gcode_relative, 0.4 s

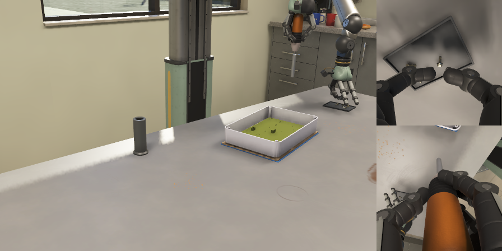R 405 93 319, -4 0 -100, -87 -50 3, 30, tips 0 -21 144, 23 8 147, 0 27 146, -23 7 147. L 428 388 35, 0 0 -100, -90 44 0, 8, tips 0 14 129, 23 -101 130, 0 -12 131, -23 -103 129. Base. Camera 1288 -1117 514, -73 58 -35, 62 78 1

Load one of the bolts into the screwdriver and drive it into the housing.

T1 G91 G1 X0.0 Y0.0 Z0.0 A0.0 B0.0 C0.0 S15.3
T2 G91 G1 X-0.7 Y-1.9 Z-9.6 A-0.1 B0.1 C0.5 S8.7
